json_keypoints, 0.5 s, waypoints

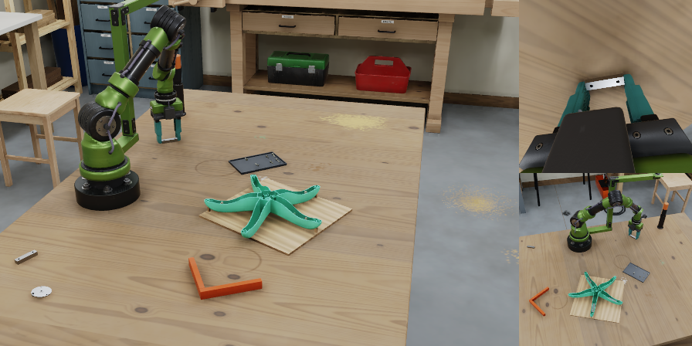R 15 395 13, 0 0 -100, -81 -59 0, 51. Camera 788 -1380 809, -23 87 -44, 97 25 -1
{"arm": {"points": [15.5, 394.8, 132.8, 44.0, 415.6, 12.7, -13.4, 373.7, 12.9]}}

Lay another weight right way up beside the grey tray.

{"arm": {"points": [57.7, 373.0, 165.9, 74.3, 407.1, 47.5, 21.2, 369.5, 47.1]}}
